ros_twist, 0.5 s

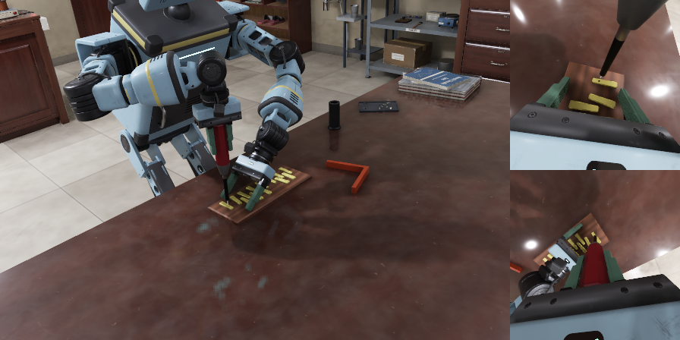R 552 -226 200, -1 -1 -100, -35 -94 1, 33. L 555 -198 27, 3 -77 -64, -100 -4 0, 89. Base. Camera 1437 -889 731, -66 58 -48, 69 72 -8

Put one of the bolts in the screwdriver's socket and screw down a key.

right_twist: {linear: {x: 0.000, y: 0.007, z: -0.015}, angular: {x: 0.00, y: 0.00, z: 0.00}}
right_gripper: {position: 0.000}
left_twist: {linear: {x: 0.000, y: 0.000, z: 0.000}, angular: {x: 0.00, y: 0.00, z: 0.00}}
left_gripper: {position: 0.089}
cmd_vel: {linear: {x: 0.000, y: 0.000}, angular: {z: 0.000}}
